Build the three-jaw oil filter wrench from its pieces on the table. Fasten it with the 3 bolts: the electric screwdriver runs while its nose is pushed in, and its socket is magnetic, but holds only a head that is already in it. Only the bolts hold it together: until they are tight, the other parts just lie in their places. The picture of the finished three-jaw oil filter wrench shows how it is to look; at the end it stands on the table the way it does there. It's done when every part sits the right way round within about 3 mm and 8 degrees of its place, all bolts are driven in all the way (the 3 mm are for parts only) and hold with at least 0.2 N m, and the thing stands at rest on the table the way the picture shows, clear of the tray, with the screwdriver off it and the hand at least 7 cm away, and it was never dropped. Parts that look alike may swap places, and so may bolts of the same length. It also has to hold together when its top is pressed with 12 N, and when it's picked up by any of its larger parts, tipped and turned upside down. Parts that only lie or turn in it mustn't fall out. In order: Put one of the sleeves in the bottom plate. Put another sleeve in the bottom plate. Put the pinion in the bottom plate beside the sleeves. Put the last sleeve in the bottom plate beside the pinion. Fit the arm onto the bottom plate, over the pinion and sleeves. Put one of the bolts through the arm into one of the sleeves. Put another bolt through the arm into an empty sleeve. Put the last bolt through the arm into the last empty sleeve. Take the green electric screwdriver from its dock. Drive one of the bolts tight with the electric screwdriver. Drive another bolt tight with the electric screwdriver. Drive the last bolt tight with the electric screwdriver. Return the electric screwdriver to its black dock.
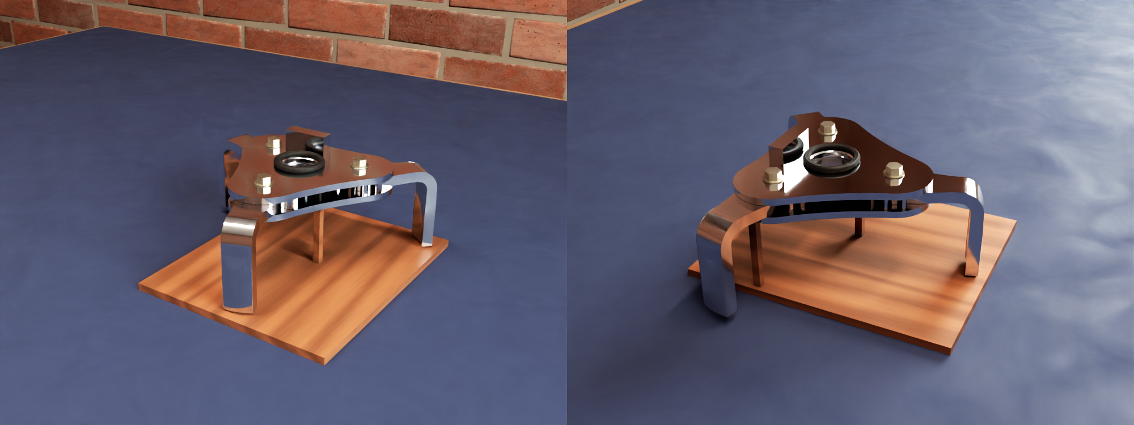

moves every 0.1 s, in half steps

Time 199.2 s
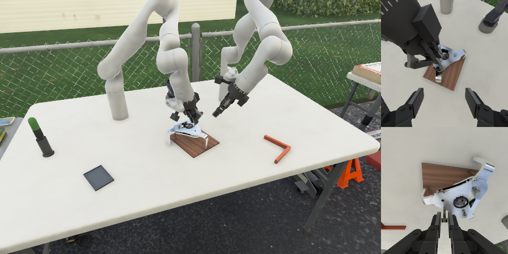C535 R502637457524593528426499567013e472526503 L527619449452584524545500589075e566519501

R510516504500498494500
R503514501
R499510498
hold
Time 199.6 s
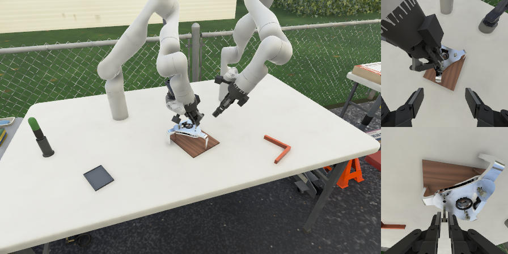C535 R503639457525593528425500567013e473527502 L527619449452584524545500589075e567519501

hold
hold
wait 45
R499502498
R499506498
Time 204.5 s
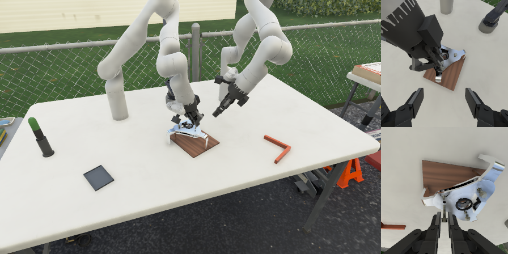C535 R503640457525593528426500567013e473527502 L527619449452584524545500589075e566519501

R499510498
R500510500
R500508500
R498506501
